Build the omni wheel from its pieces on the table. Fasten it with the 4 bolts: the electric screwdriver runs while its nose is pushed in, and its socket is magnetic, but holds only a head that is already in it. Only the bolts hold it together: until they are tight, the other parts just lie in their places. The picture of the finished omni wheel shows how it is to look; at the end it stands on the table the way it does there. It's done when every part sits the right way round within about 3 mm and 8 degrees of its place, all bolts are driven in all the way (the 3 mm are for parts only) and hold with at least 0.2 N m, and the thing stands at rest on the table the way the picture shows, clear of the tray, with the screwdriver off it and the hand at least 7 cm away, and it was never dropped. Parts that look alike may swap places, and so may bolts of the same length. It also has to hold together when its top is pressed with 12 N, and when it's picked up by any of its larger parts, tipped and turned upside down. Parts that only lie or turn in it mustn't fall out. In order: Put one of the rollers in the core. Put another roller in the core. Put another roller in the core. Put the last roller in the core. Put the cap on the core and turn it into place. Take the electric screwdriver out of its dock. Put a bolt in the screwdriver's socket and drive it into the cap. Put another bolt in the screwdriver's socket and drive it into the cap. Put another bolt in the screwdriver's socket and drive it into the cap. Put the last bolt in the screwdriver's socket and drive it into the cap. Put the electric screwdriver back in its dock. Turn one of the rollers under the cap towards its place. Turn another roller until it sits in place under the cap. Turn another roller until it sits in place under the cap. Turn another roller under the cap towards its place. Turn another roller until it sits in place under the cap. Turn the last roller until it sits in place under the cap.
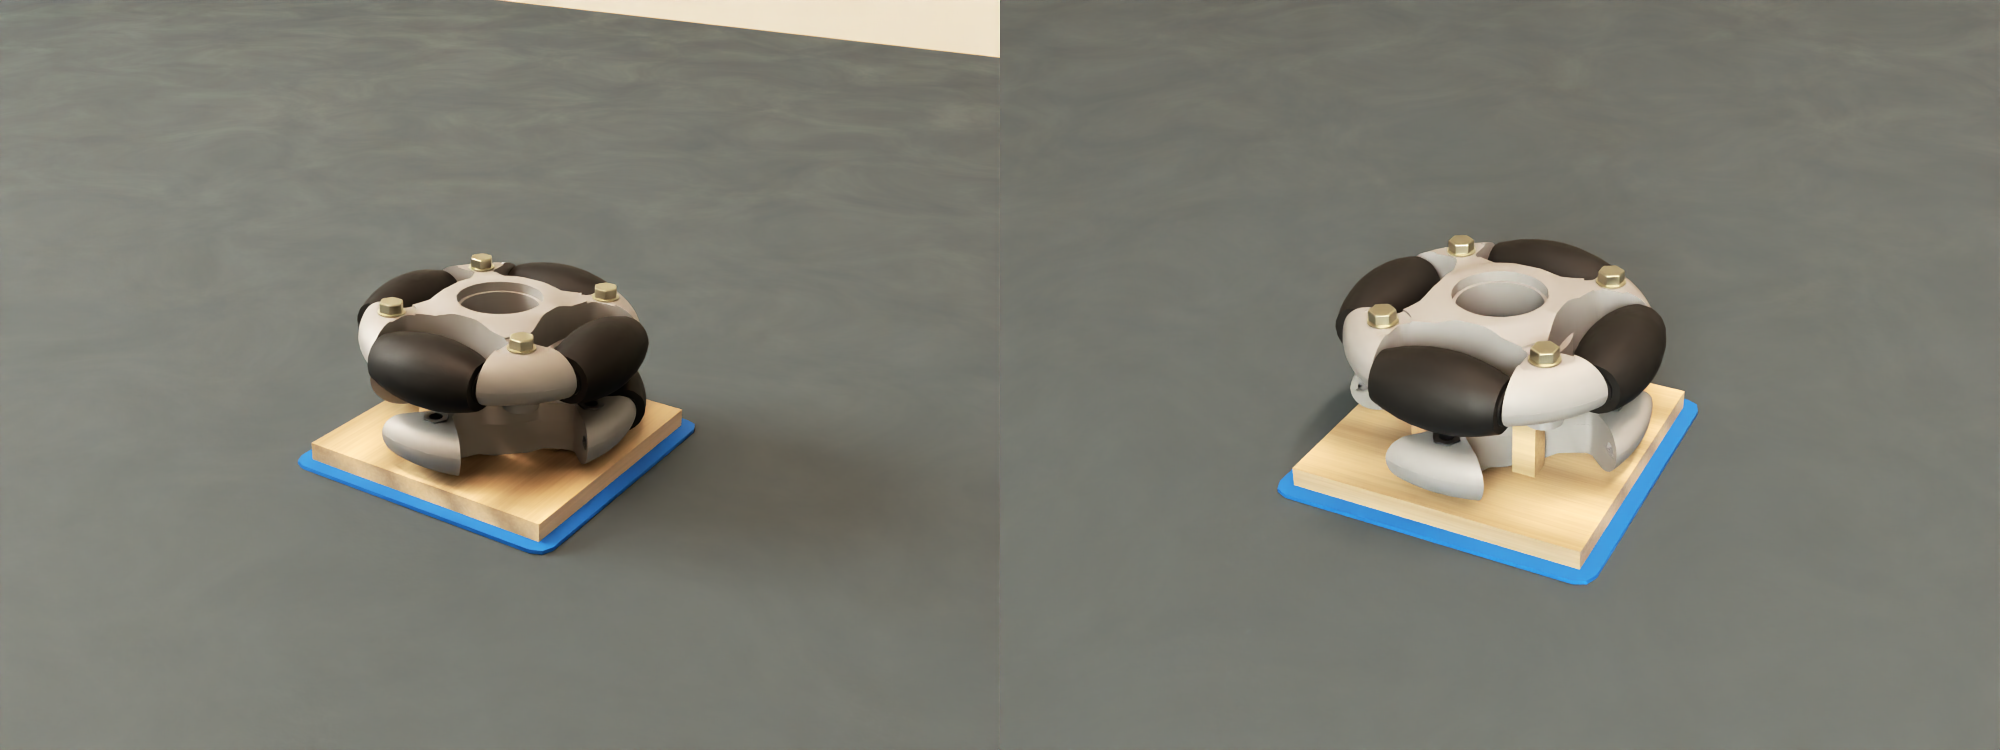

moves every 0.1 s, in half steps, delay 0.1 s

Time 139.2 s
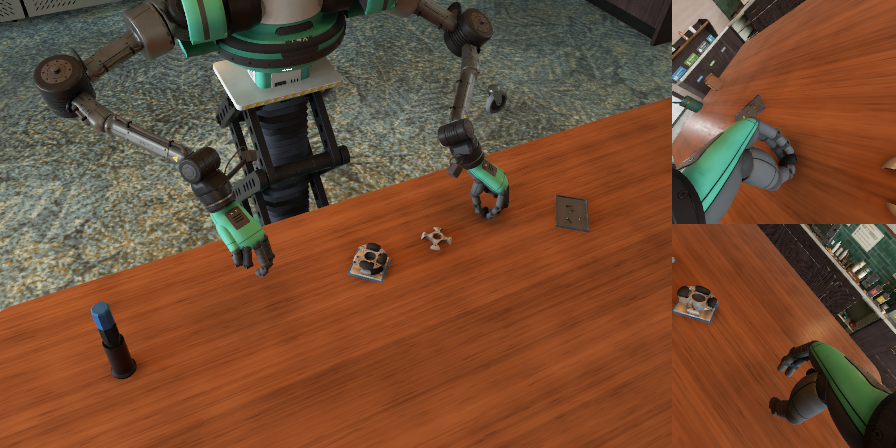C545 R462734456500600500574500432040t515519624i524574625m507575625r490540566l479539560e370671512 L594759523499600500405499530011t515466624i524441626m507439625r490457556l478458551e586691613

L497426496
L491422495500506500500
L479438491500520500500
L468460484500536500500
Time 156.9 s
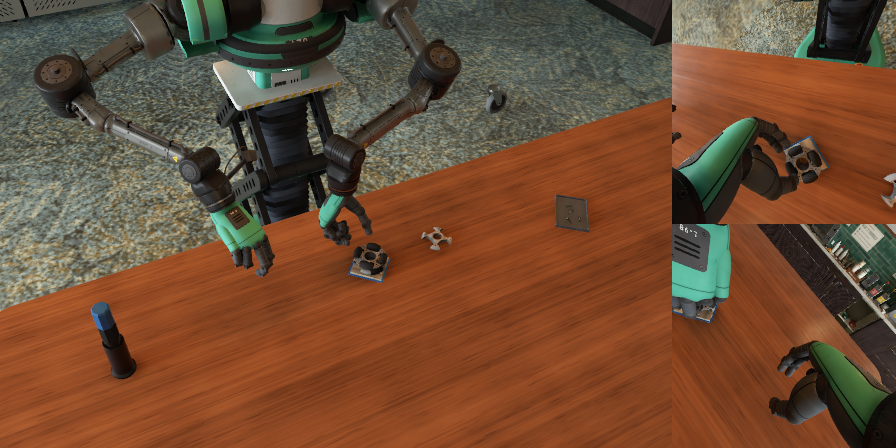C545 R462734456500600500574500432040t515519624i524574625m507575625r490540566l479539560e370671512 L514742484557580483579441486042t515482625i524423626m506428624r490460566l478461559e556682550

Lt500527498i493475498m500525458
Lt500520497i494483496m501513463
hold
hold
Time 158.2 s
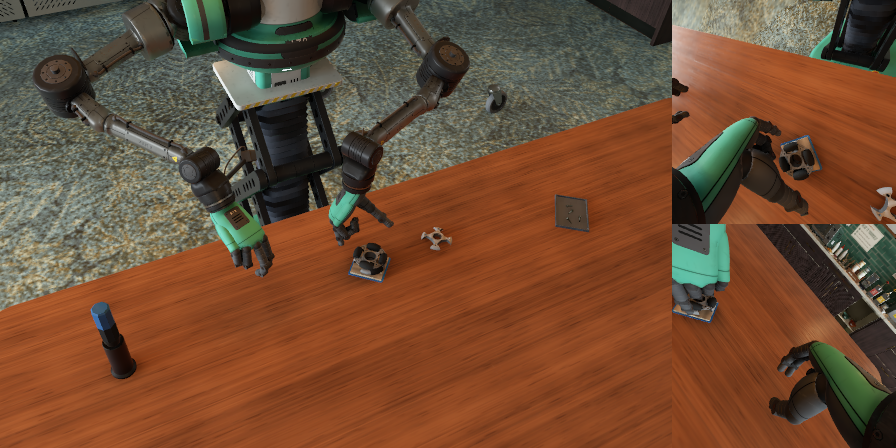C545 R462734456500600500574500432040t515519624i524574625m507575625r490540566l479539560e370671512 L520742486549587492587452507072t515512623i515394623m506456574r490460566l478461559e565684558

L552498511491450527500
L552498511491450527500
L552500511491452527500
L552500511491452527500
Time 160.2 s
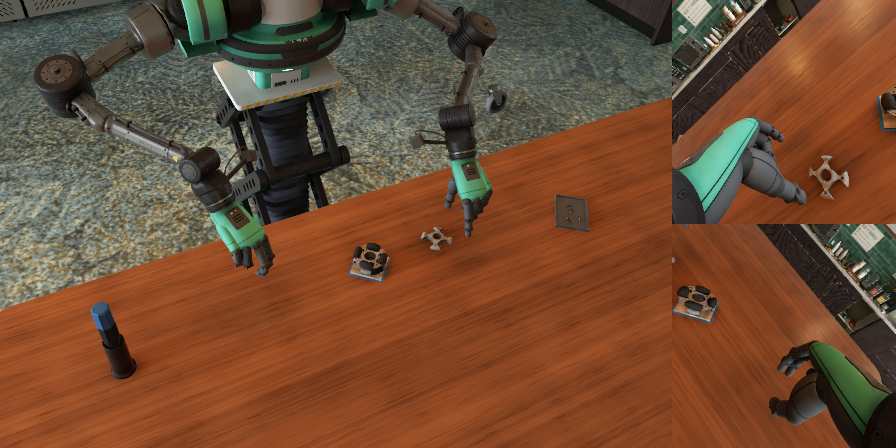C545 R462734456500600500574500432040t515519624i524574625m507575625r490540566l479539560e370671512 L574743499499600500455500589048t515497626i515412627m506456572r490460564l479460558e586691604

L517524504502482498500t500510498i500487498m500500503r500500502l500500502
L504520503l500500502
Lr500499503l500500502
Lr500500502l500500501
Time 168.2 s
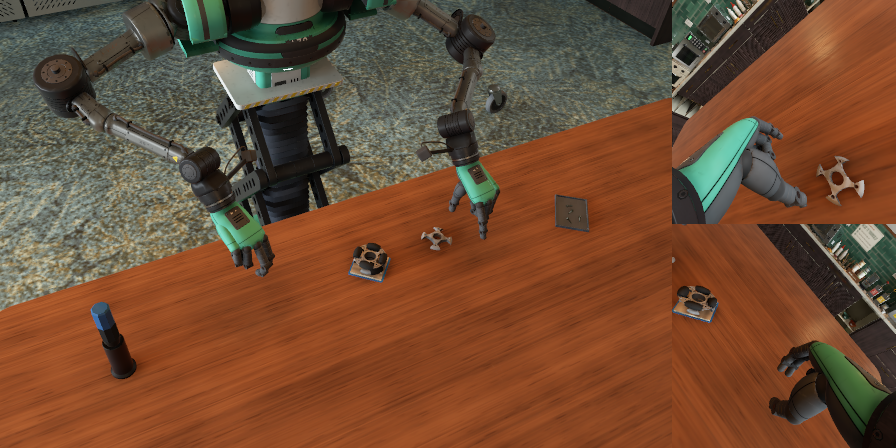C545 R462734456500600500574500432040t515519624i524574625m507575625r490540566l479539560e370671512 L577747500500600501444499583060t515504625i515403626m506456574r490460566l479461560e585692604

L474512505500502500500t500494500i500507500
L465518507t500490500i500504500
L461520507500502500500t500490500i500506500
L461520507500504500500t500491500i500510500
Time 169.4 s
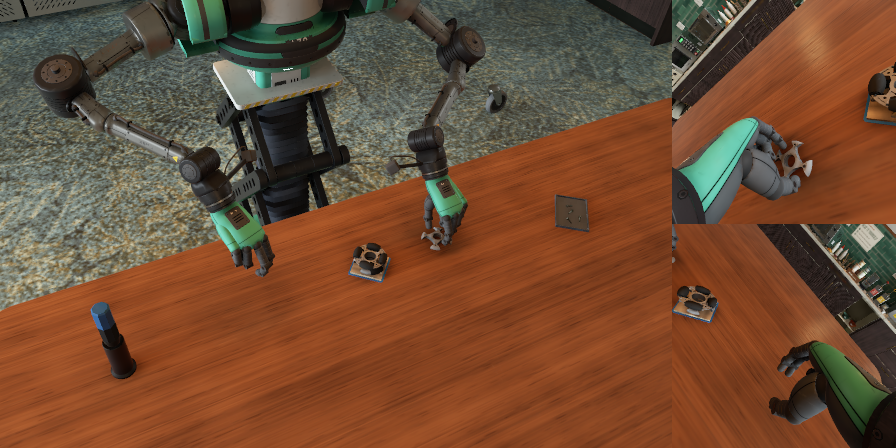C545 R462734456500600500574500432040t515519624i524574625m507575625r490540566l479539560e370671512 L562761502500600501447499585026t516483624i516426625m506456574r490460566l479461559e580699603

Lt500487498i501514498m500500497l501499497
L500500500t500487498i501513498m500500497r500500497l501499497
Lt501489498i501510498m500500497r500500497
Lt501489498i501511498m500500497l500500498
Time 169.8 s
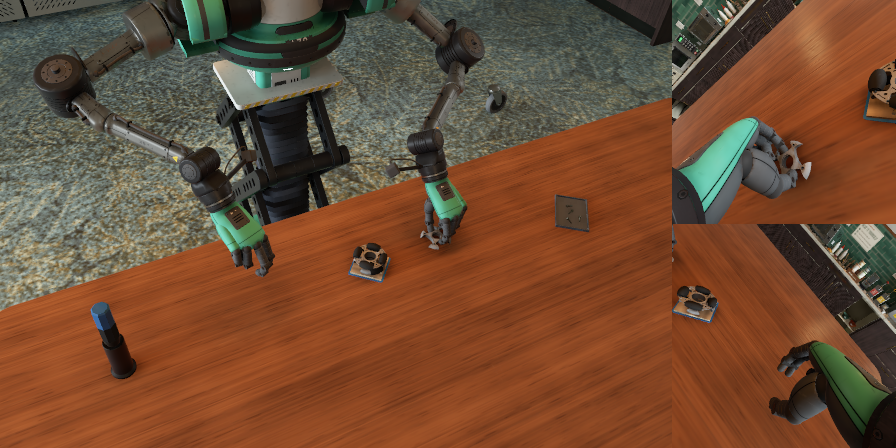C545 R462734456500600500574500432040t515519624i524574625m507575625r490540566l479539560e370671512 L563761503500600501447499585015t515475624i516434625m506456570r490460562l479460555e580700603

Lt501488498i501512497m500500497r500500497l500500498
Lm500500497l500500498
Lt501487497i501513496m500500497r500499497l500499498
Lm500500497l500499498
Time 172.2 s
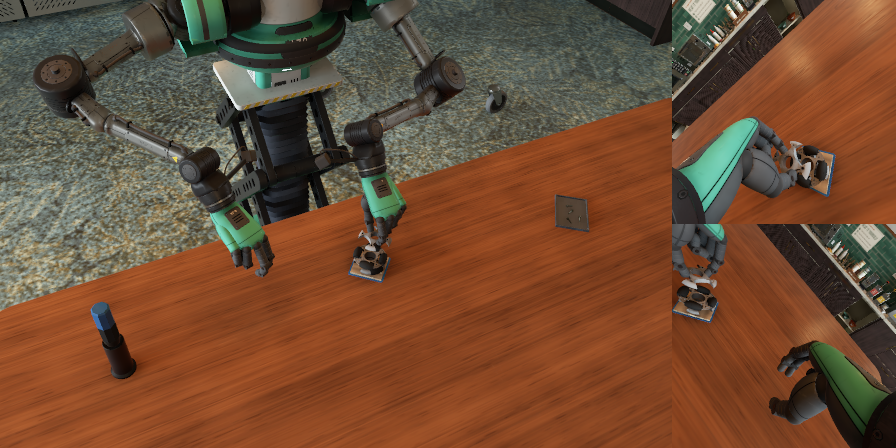C545 R462734456500600500574500432040t515519624i524574625m507575625r490540566l479539560e370671512 L523742481500600501455499589015t515475624i515435625m506455562r490457556l478458550e563703572

hold
L500502500
hold
hold
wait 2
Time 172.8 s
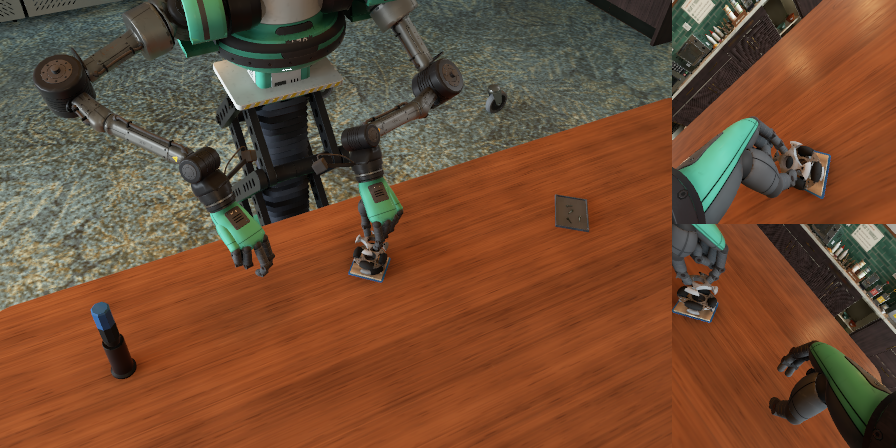C545 R462734456500600500574500432040t515519624i524574625m507575625r490540566l479539560e370671512 L523744481499600500455500589015t515475624i515435625m506455562r490457556l478458550e563704572

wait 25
L500506500502498500500
L498518498502494498500
L498528498504494497500
L498528498
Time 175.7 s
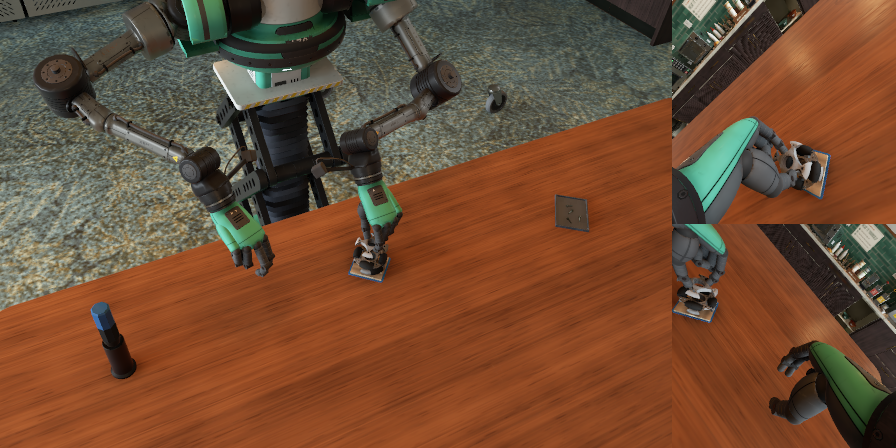C545 R462734456500600500574500432040t515519624i524574625m507575625r490540566l479539560e370671512 L523747480500600502453498588015t515475624i515435625m506455562r490457556l478458550e561705572

L498522498502498500500
L498518500500498500500
L500514502
hold
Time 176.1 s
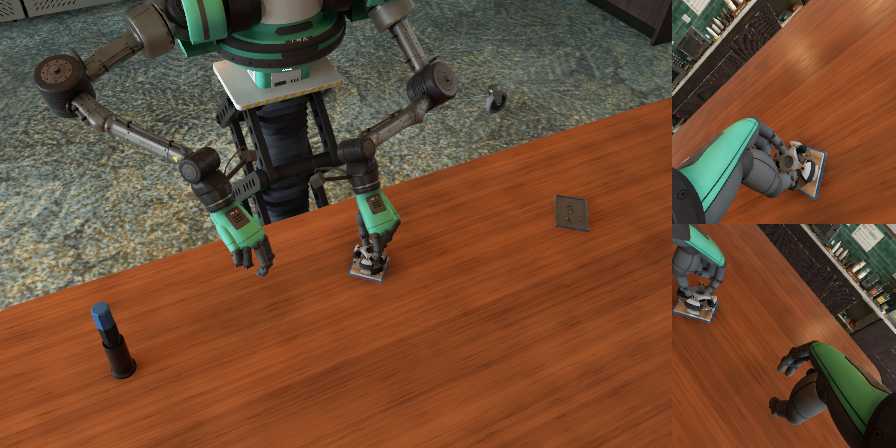C545 R462734456500600500574500432040t515519624i524574625m507575625r490540566l479539560e370671512 L522751480501600503452498587015t515475624i515435625m506455562r490457556l478458550e560706572

hold
hold
hold
L500500500t501488497i502512497
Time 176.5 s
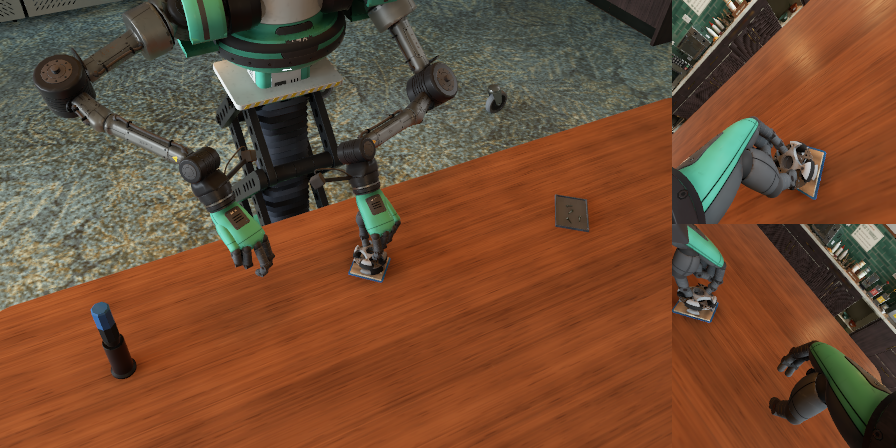C545 R462734456500600500574500432040t515519624i524574625m507575625r490540566l479539560e370671512 L522751480500600503452498587015t515475624i515435625m506455562r490457556l478458550e560706572

Lt500494499i501506499
Lt500501500i500499500
hold
Lt500502500i500498500
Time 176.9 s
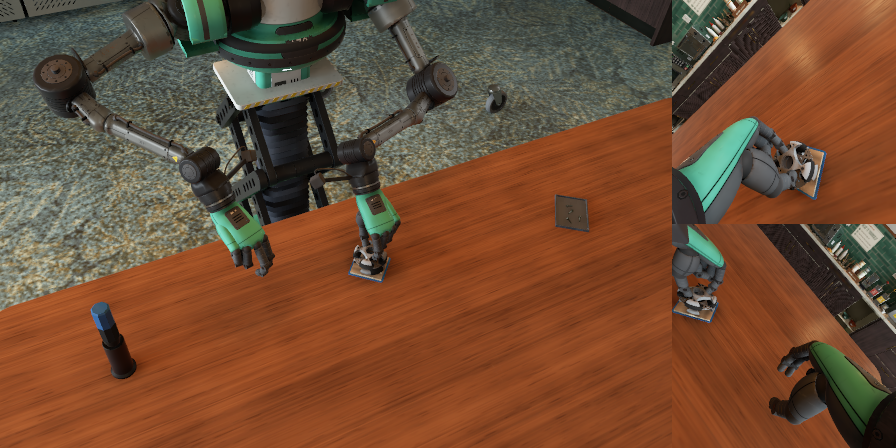C545 R462734456500600500574500432040t515519624i524574625m507575625r490540566l479539560e370671512 L522751480501600503452498587017t514476624i515433625m506455562r490457556l478458550e560706572

Lt500502500i500498500
Lt500503500i500497500
Lt500508500i500490500m500501505r500501502l500501501
Lt501513500i500485500m500502507r500502506l501502505
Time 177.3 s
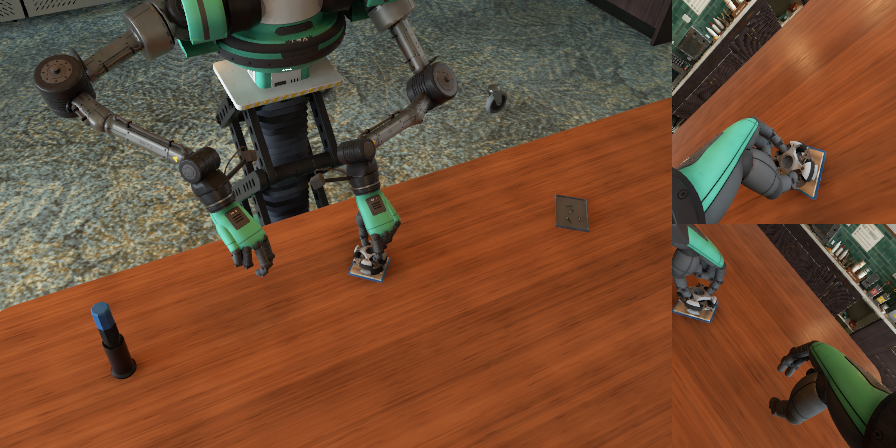C545 R462734456500600500574500432040t515519624i524574625m507575625r490540566l479539560e370671512 L522751480501600503452498587022t514480624i515429625m506455563r490457556l478458551e560706572

Lt501517500i500481500m500502508r500502504l500502504
Lt500519500i500481500m500500506r500501507l501502506
Li500486500m500499505r500501505
Lr500501505l501500504
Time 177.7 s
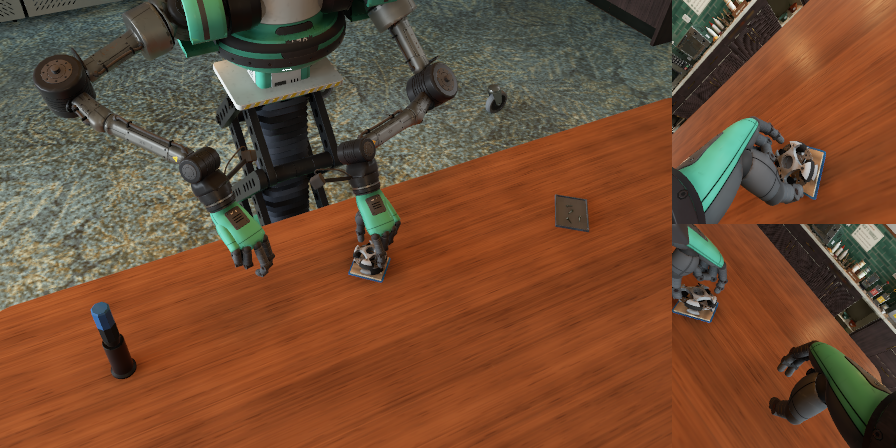C545 R462734456500600500574500432040t515519624i524574625m507575625r490540566l479539560e370671512 L522751480500600503452498587054t515500624i515406625m506457572r490459564l479461557e560706572

Lt500502500l500500502
hold
L500500500500516500500l500500501
L500502502500542500500
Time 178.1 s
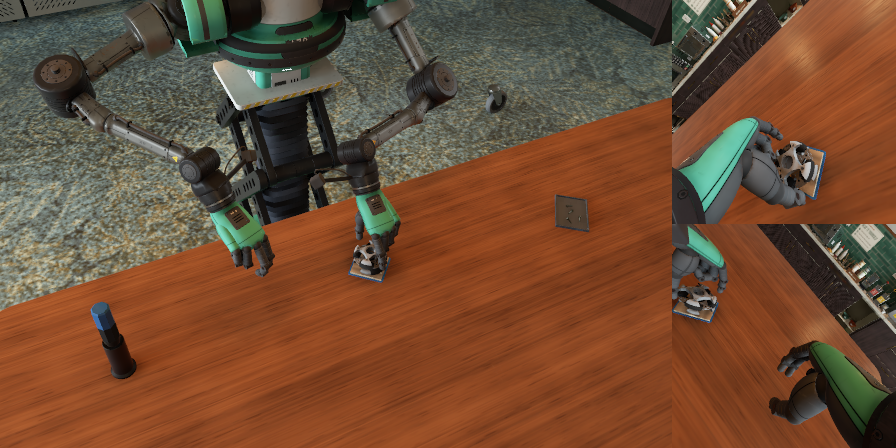C545 R462734456500600500574500432040t515519624i524574625m507575625r490540566l479539560e370671512 L522751480501600503455498589058t515503624i515404625m506456574r490460566l479461559e560706572

L500502502498564502500e548478524
L500504502498576502500
L500506502498578502500
L500508502498572502500
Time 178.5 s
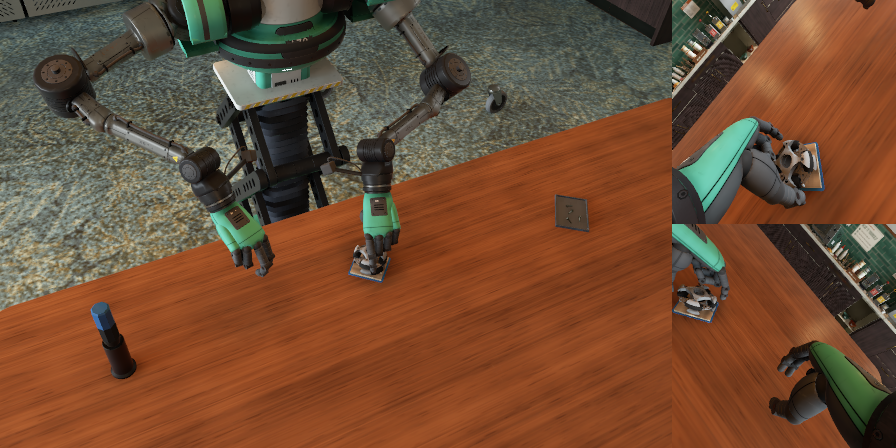C545 R462734456500600500574500432040t515519624i524574625m507575625r490540566l479539560e370671512 L522753481501600502505498600058t515503624i515404625m506456574r490460566l479461560e569701576

L500506502498550502500
L500502500498522502500
hold
hold
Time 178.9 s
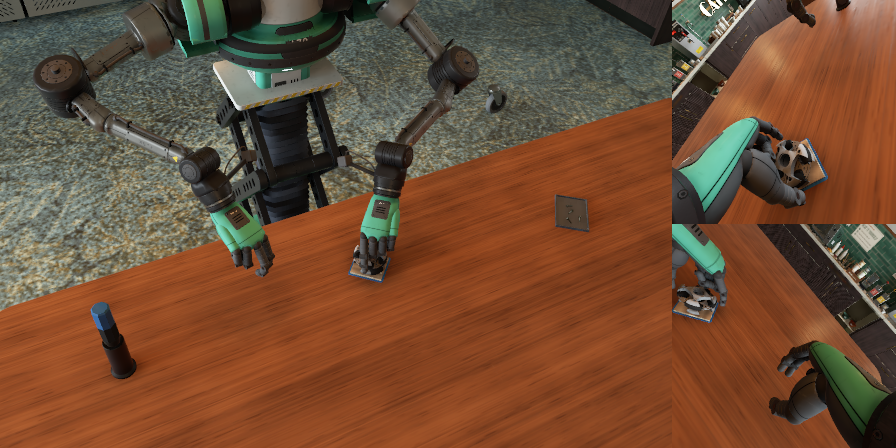C545 R462734456500600500574500432040t515519624i524574625m507575625r490540566l479539560e370671512 L522753481501600500527500596058t515503624i515404625m506456574r490460566l479461560e572698577

L500500500500500502500
hold
hold
hold
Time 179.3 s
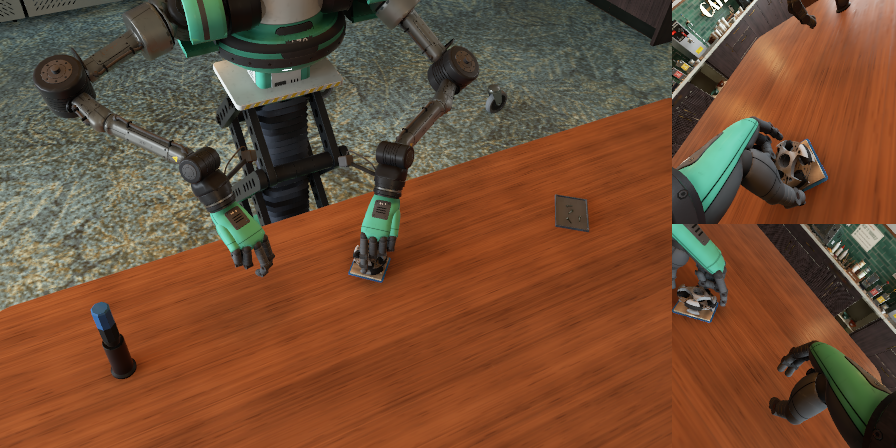C545 R462734456500600500574500432040t515519624i524574625m507575625r490540566l479539560e370671512 L522753481500600500527500596057t515502624i515404625m506456574r490460566l479461560e572698577

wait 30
Lt500499500i500502500
Lt500494500i500507500
Lt500488500i500513500
Lt500488500i500513500
Lt500490500i500506500
Lt500497500
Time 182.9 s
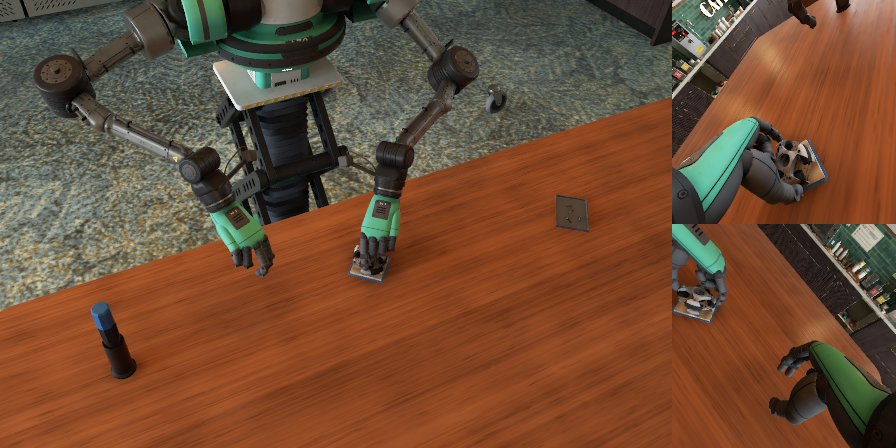C545 R462734456500600500574500432040t515519624i524574625m507575625r490540566l479539560e370671512 L522753481500600500527500596046t515495624i515412625m506456574r490460566l479461560e572698577

Lt501493500i501509500m500500498r500499498l500500498
Lt501489500i501513500m500500497r500500497
Lm500500497l501500497
Lt500487500i501514500m500500497r500500497
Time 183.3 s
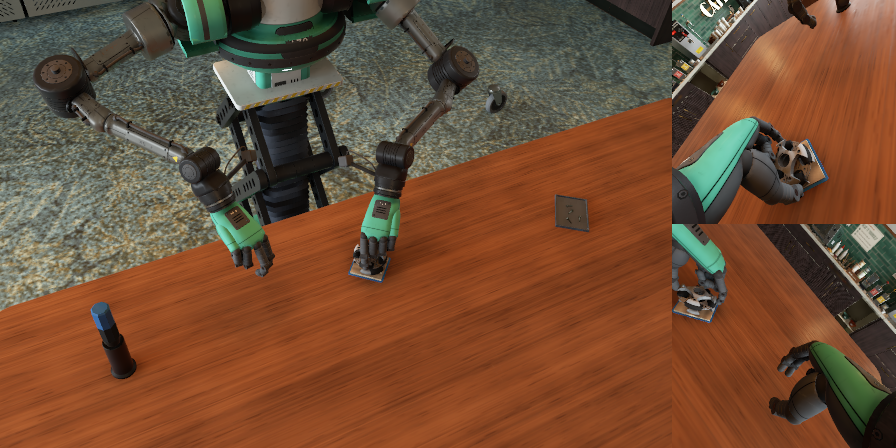C545 R462734456500600500574500432040t515519624i524574625m507575625r490540566l479539560e370671512 L522753481500600500527500596045t515495624i515414625m506456571r490460563l479461557e572698577

L500500502i501513500m500500497r500500497l501499497
Lm500500497
Lt501487500m500500497r500500497l500500498
Lm500500497l500500498
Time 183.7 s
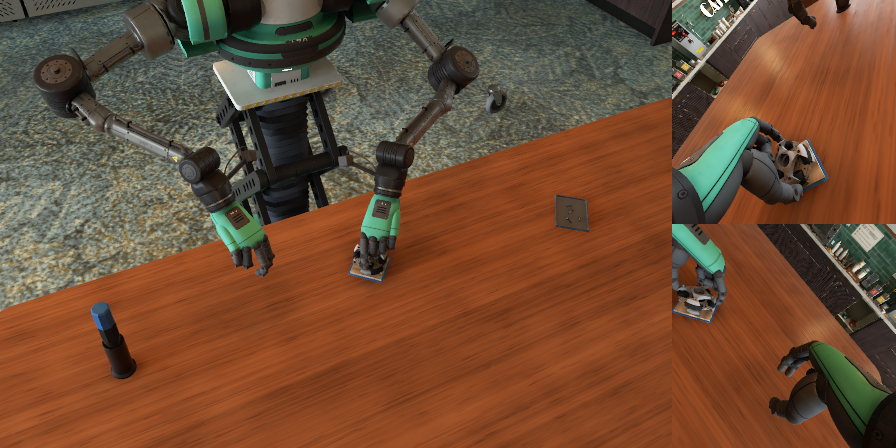C545 R462734456500600500574500432040t515519624i524574625m507575625r490540566l479539560e370671512 L522753481500600500527500596045t515494624i515413625m506456568r491460560l479460555e572698577

Lm500500497r500500497l500500498
L500498500m500500497l500499498
L500496500r499499498
L498494502m500499498l500499499
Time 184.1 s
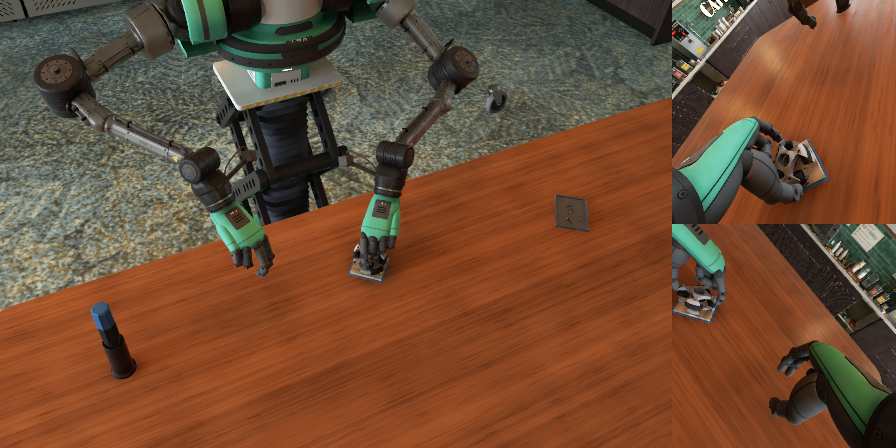C545 R462734456500600500574500432040t515519624i524574625m507575625r490540566l479539560e370671512 L522753481500600500527500596044t515494624i515414625m506456564r490460558l479460552e572698577

L498492502l500499499
L500492500500492500500r500499499
L500494498500480500500l500499499
L498498500500462500500r500498499
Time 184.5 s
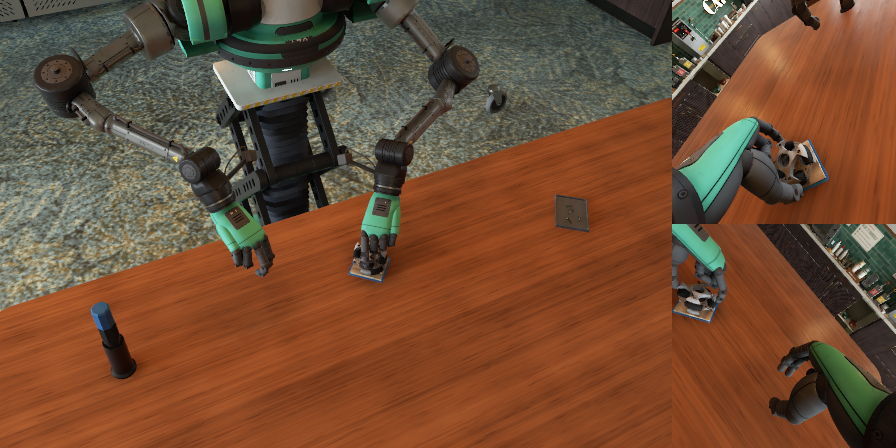C545 R462734456500600500574500432040t515519624i524574625m507575625r490540566l479539560e370671512 L522752481500600500520500598045t515494624i515414625m506455563r490458556l478458551e572699577

L498500500500442500500e477522495
L500500500500428498500
L498500500500424498500
L498498500500434498500
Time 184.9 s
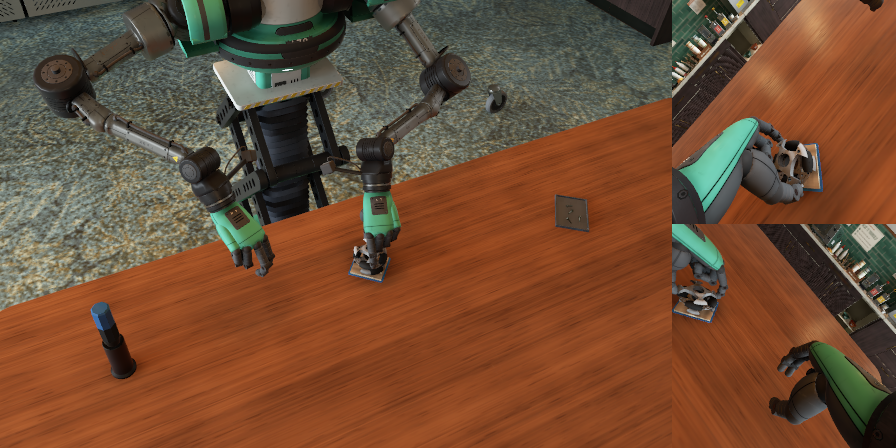C545 R462734456500600500574500432040t515519624i524574625m507575625r490540566l479539560e370671512 L522752481499600501473499596045t515494624i515414625m506455563r490457556l478458551e565704575

L500500500500452498500
L500500500500472498500
L500500500
L500498500500498500500
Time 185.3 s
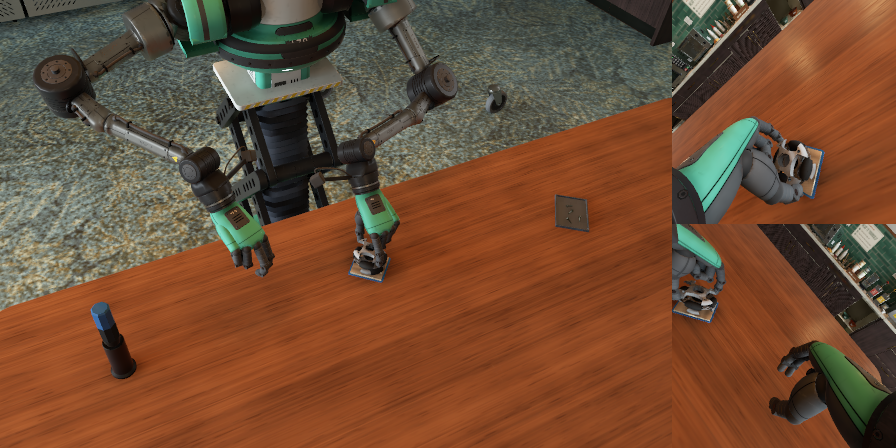C545 R462734456500600500574500432040t515519624i524574625m507575625r490540566l479539560e370671512 L522752481500600500451500587045t515494624i515414625m506455563r490457556l478458551e560707573

hold
hold
hold
L500500500
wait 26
L500502500
L500506500502500498500
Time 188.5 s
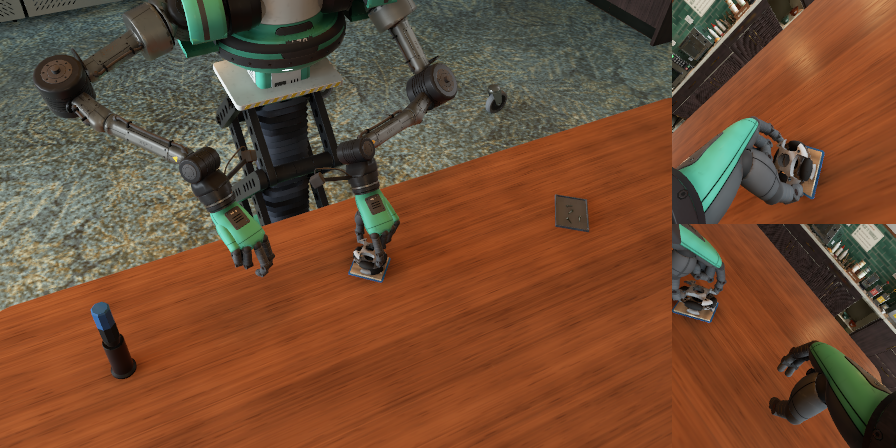C545 R462734456500600500574500432040t515519624i524574625m507575625r490540566l479539560e370671512 L522752481500600500451500587045t515494624i515414625m506455563r490457556l478458551e560707573

L500508500501500496500
L500506500
L500504500
L500506502
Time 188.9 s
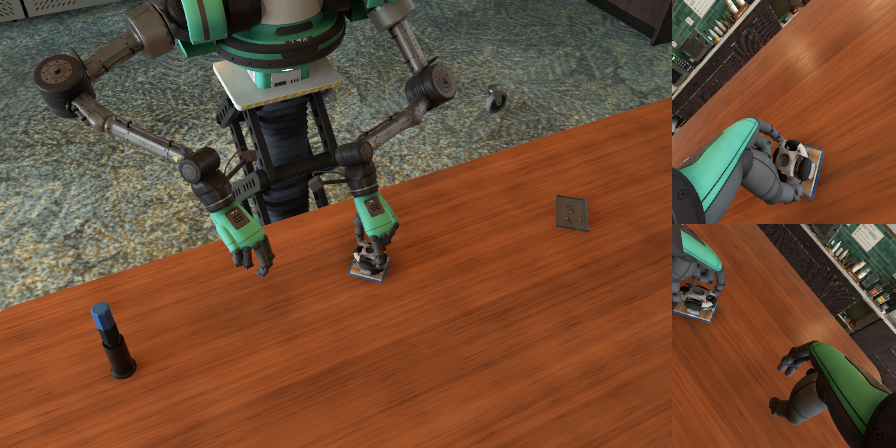C545 R462734456500600500574500432040t515519624i524574625m507575625r490540566l479539560e370671512 L522754481502600501451500587045t515494624i515414625m506455563r490457556l478458551e559707573

L502504500e504496497
hold
L500502498
L498504500
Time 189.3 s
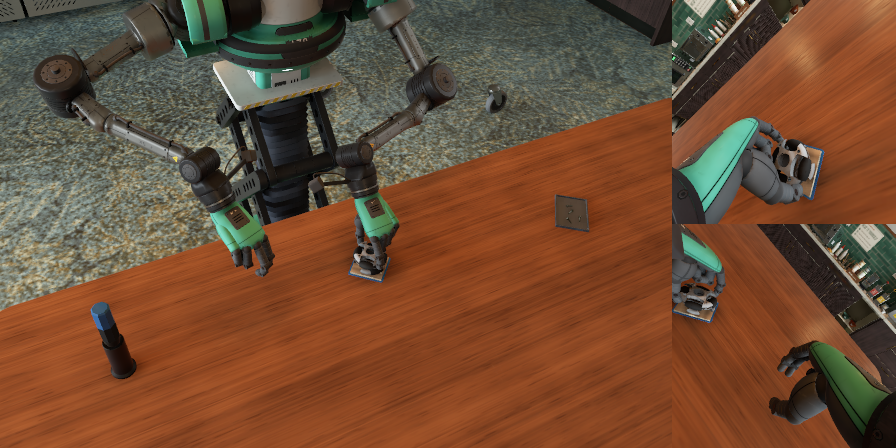C545 R462734456500600500574500432040t515519624i524574625m507575625r490540566l479539560e370671512 L522754480502600501451500587045t515494624i515414625m506455563r490457556l478458551e560707572

hold
L499502504
L499504504
L500506502
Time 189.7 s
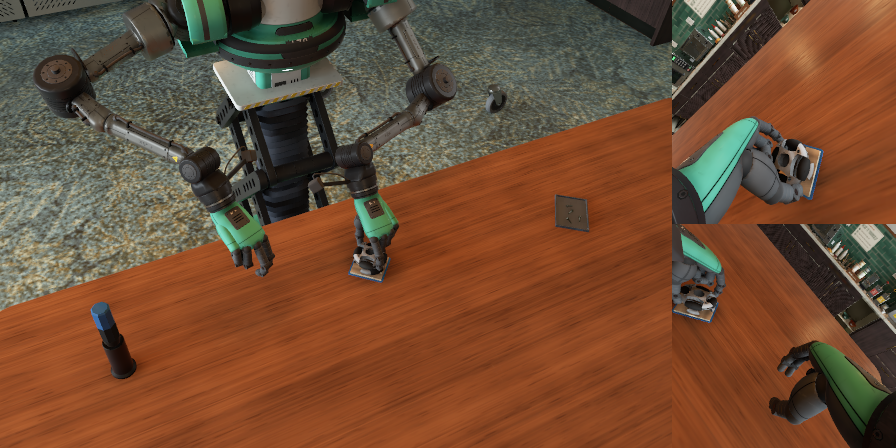C545 R462734456500600500574500432040t515519624i524574625m507575625r490540566l479539560e370671512 L522755481502600501451500587045t515494624i515413625m506455563r490457556l478458551e559707573

L502506500
L500506500
hold
hold
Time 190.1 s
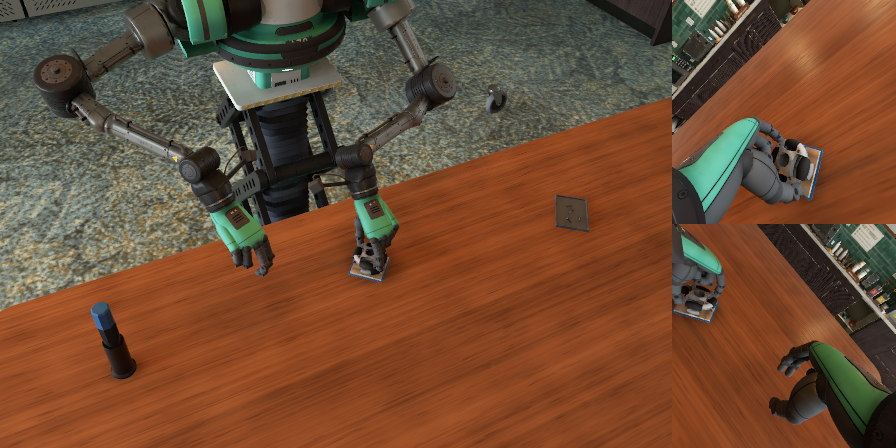C545 R462734456500600500574500432040t515519624i524574625m507575625r490540566l479539560e370671512 L522755480502600501451500587044t515494624i515413625m506455563r490457556l478458551e559707573

hold
hold
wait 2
Lt500494500i500507500
Lt500499500i500501500
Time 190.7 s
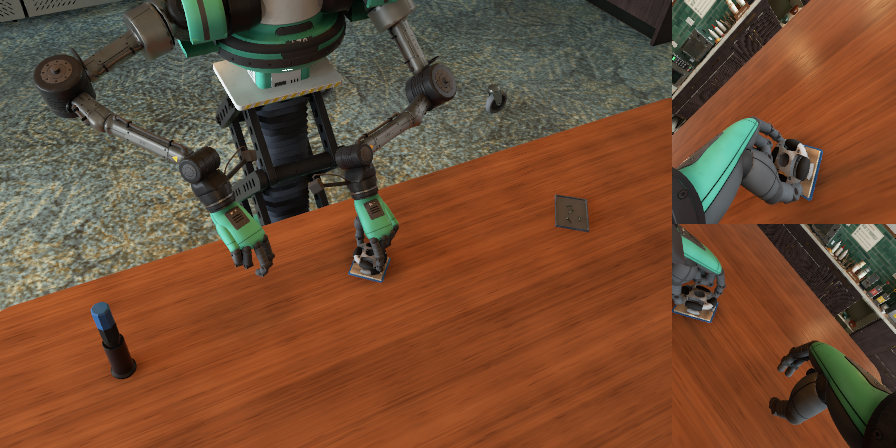C545 R462734456500600500574500432040t515519624i524574625m507575625r490540566l479539560e370671512 L522755480502600501451500587044t515494624i515413625m506455563r490457556l478458551e559707573

Lt500501500i500499500
L500504502t500502500i500499500
Lt500502500i500499500
Lt500503500i500498500
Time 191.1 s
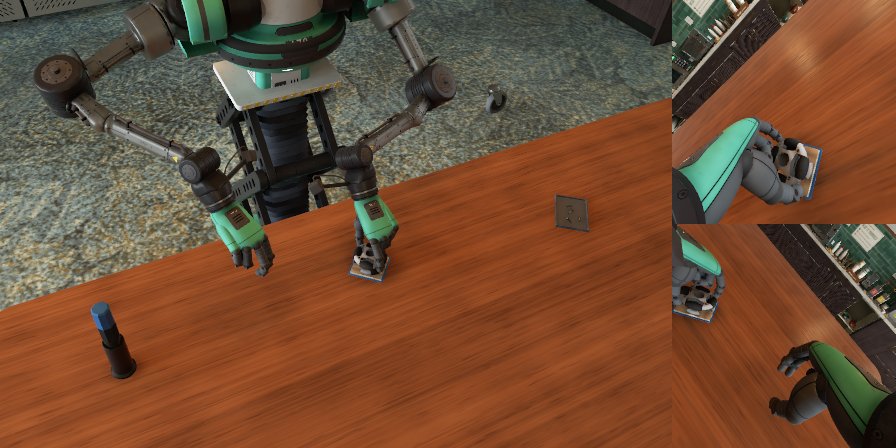C545 R462734456500600500574500432040t515519624i524574625m507575625r490540566l479539560e370671512 L522756481502600501451500587048t515496624i515411625m506455563r490457556l478458551e559707573

Lt500504500i500495500m500501504r500501502l500501501
Lm500502507r500502506l501502505
Li500498500m500502508r500501505l500502504
Lm500500506r500501503l501502504
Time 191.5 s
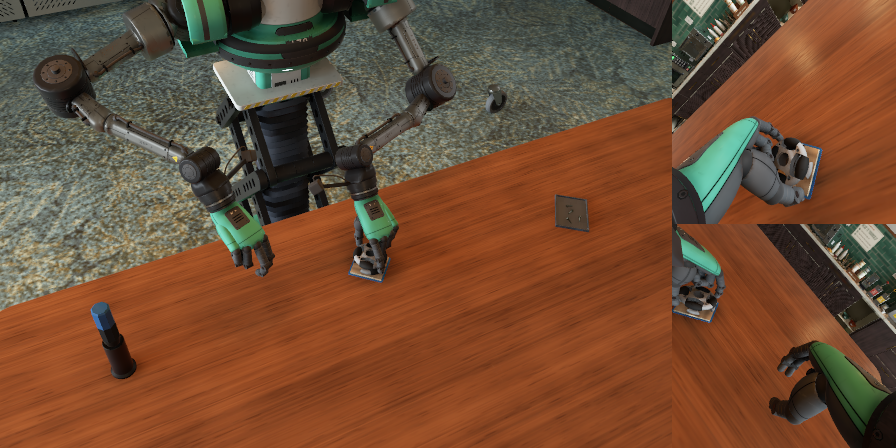C545 R462734456500600500574500432040t515519624i524574625m507575625r490540566l479539560e370671512 L522756481502600501451500587052t515499624i515406625m506457569r490459561l479460555e559707573

L500494500m500499504r500500502l500501504
L502482500m500499503r500500502l500501504
L502474502m500500502r500500502l500500503
L502474502r500500502
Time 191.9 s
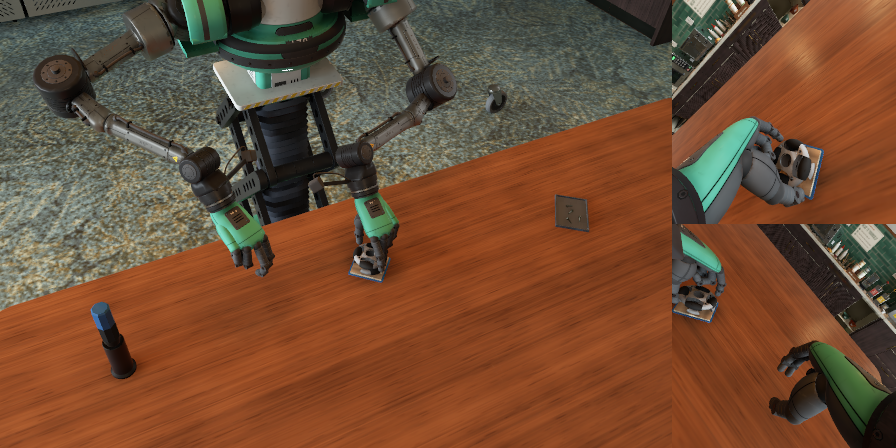C545 R462734456500600500574500432040t515519624i524574625m507575625r490540566l479539560e370671512 L522753481502600501451500587053t515499624i515407625m506456574r490459563l478461559e560706573

L500480502r500500502
L500488500r500500502
hold
Lr500501501
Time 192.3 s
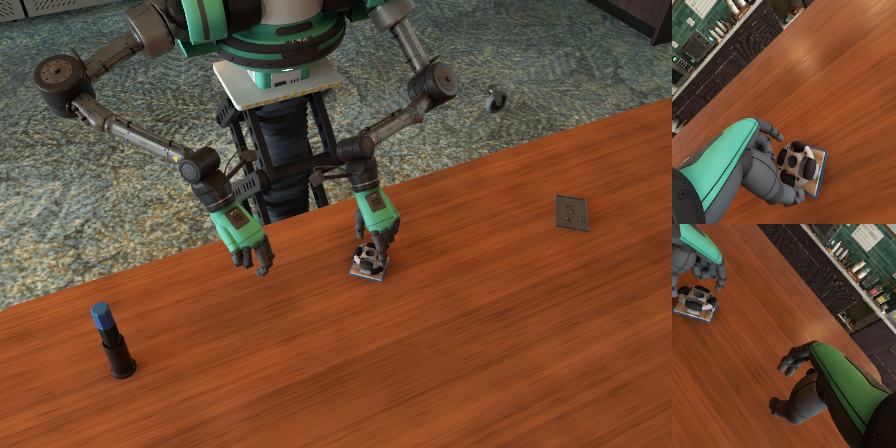C545 R462734456500600500574500432040t515519624i524574625m507575625r490540566l479539560e370671512 L523750481502600501452500587053t515499624i515407625m506456574r490459565l479461559e560706572

Lt500495500i500506500r500501501
Lt500489500i500512500
Lt500488500i500513500
Lt500489500i500513500
Lt500490500i500512500
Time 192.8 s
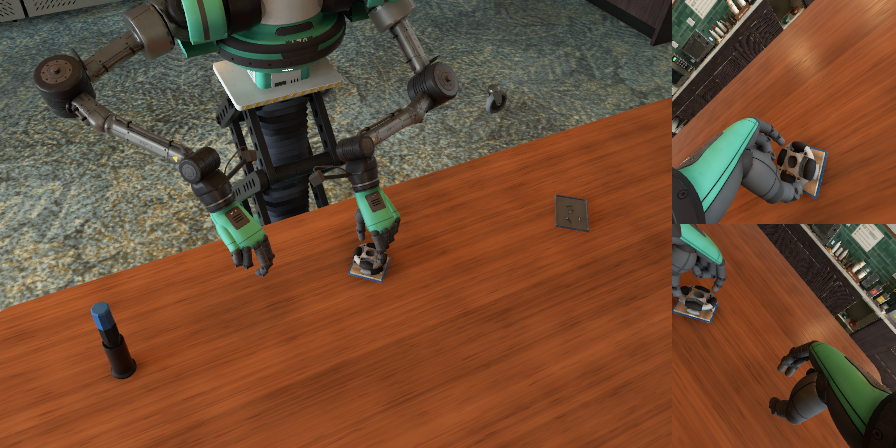C545 R462734456500600500574500432040t515519624i524574625m507575625r490540566l479539560e370671512 L523750481502600501451500587036t515489624i515419625m506456574r490460566l479461559e560706572

Lt500491500i500512500
Lt500491500i500512500
Lt500491500i501512500
Lt500490500i500505500
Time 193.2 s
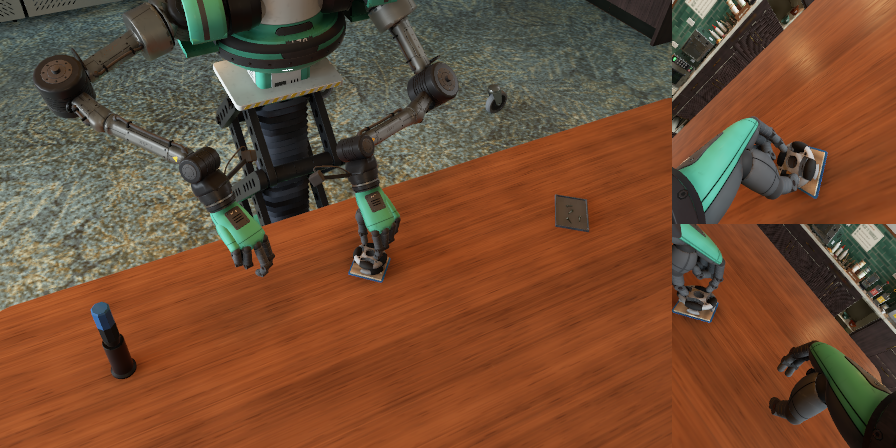C545 R462734456500600500574500432040t515519624i524574625m507575625r490540566l479539560e370671512 L523750481502600501451500587018t515478624i515433625m506457574r490460566l479461559e560706572

Lt500490500i500505500
Lt501497499i501505499r500500499
Lt501494498i502511498m500500497r500500497l500500498
Lt501491497i502512496l501500497
